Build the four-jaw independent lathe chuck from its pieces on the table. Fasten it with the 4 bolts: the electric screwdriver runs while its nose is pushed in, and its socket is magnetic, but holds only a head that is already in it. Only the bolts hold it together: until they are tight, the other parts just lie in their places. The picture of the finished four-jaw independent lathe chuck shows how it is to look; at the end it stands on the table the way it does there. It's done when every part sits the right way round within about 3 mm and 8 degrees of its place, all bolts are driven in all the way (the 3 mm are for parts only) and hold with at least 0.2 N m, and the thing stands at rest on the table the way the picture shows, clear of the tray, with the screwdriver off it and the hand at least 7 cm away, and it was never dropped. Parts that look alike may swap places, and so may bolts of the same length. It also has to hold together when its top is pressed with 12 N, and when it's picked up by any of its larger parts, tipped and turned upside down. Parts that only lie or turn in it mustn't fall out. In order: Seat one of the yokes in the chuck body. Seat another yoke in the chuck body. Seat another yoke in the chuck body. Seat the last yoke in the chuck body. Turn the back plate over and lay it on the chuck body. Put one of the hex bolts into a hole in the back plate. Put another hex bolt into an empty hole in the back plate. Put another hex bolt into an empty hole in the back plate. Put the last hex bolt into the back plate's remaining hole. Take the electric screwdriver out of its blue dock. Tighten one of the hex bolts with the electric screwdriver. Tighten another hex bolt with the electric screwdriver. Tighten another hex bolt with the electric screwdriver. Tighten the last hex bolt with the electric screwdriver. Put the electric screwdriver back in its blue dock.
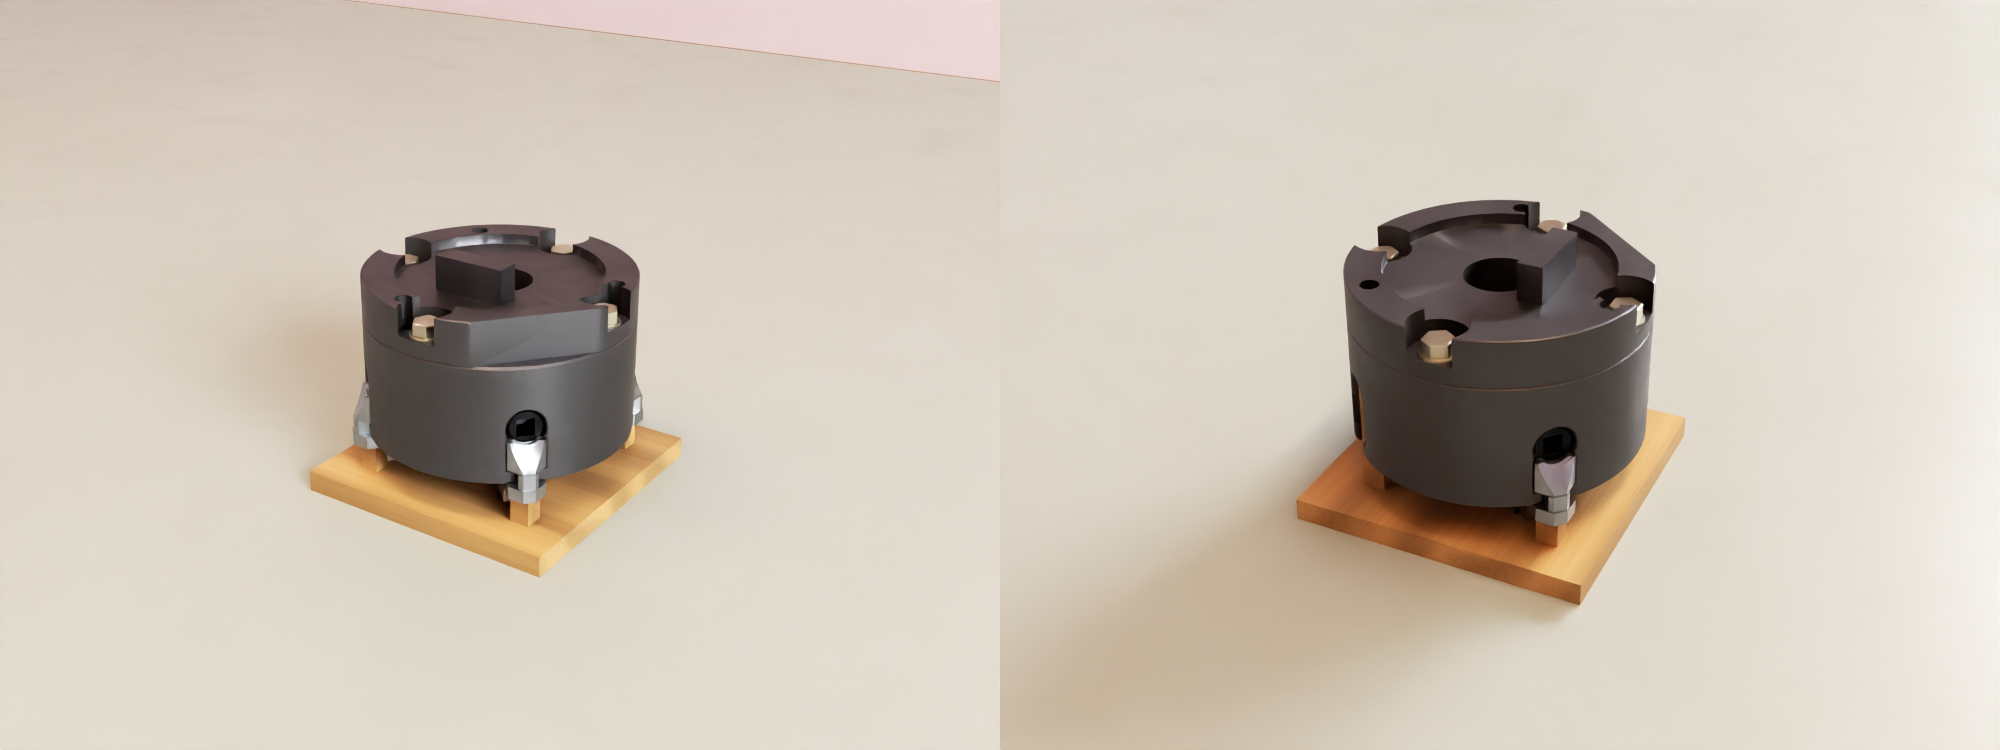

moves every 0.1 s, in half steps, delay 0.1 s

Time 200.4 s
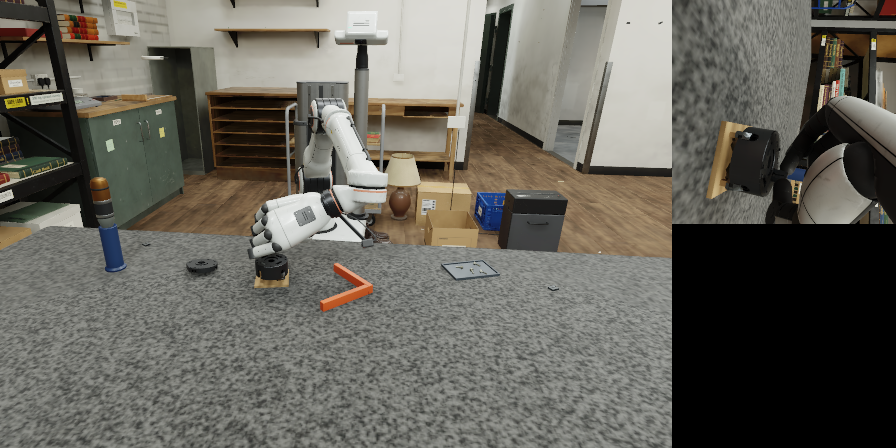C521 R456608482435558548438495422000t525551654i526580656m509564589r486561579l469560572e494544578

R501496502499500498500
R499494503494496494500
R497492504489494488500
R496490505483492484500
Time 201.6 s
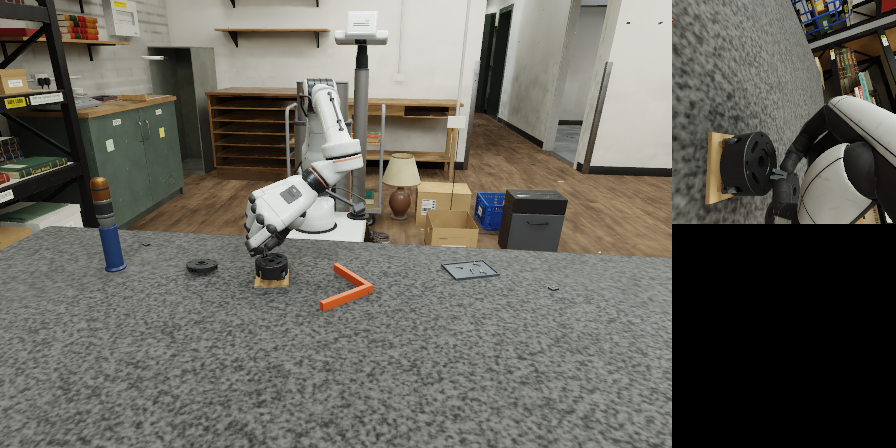C521 R456608482451583525443491419000t525551654i526580656m509564589r486561579l469560572e488531595

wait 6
Ri503487493
hold
hold
Ri502486493
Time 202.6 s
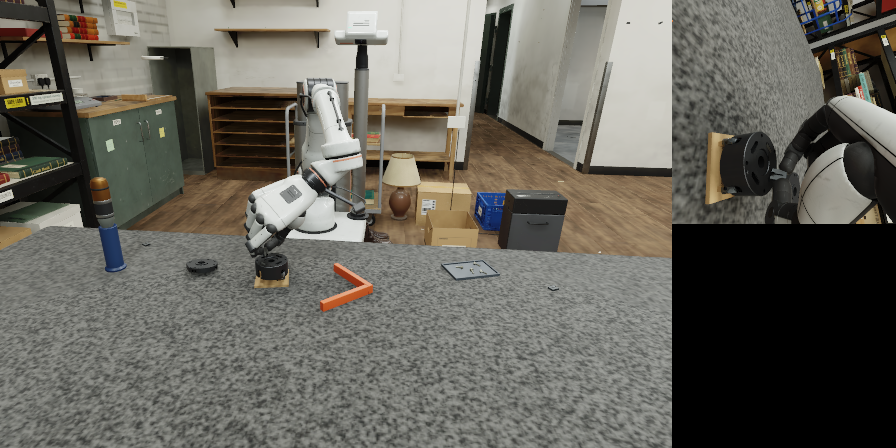C521 R456608482451583525443491419000t525551654i527580656m509564589r486561579l469560572e488531595

R498500501
hold
R499502503
R499502503
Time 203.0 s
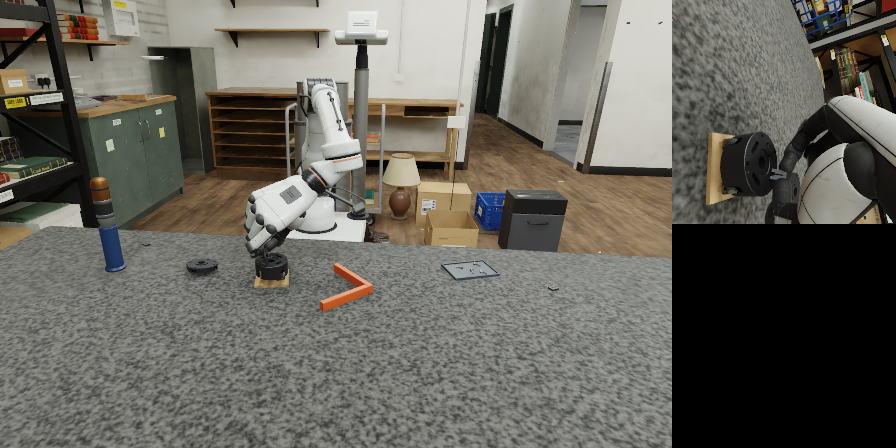C521 R456609482451583525443491419000t525551654i527580656m509564589r486561579l469560572e488531595

hold
R500500500
R500502500
R499502503
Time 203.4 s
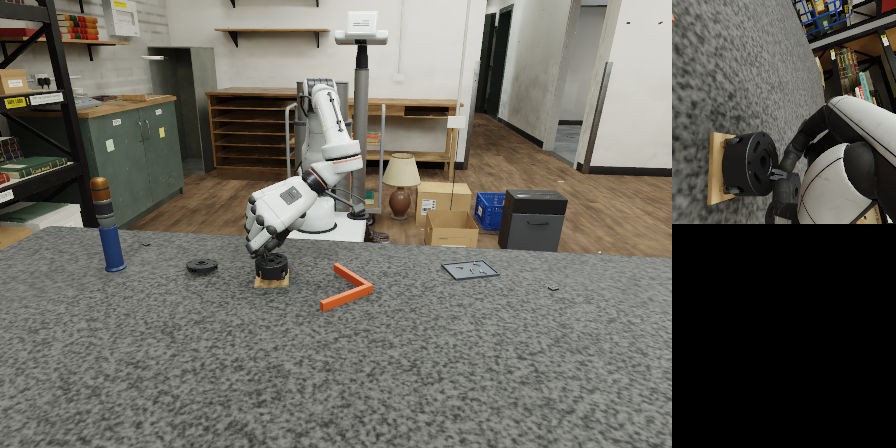C521 R456609482451583525443491419000t525551654i527580656m509564589r486561579l469560572e488531595

R499504503
R499502503
hold
hold
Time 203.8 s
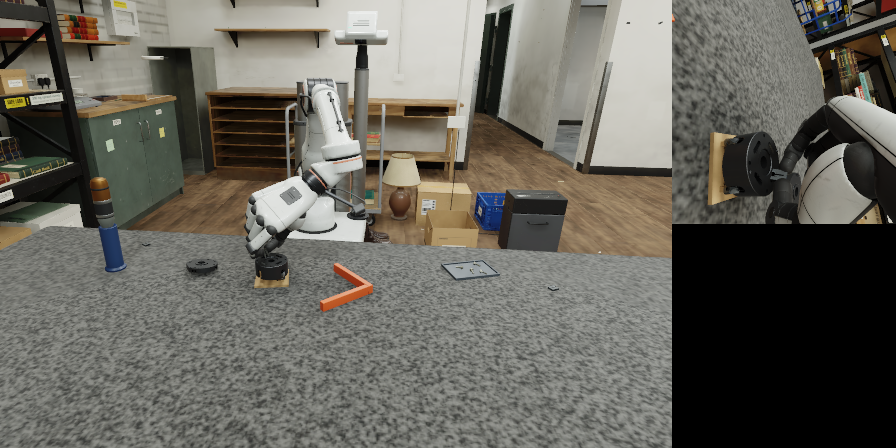C521 R456609482451584525443491419000t525551654i527580656m509564589r486561579l469560572e488531595

hold
hold
hold
Rt503514494
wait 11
Rt504514494
hold
hold
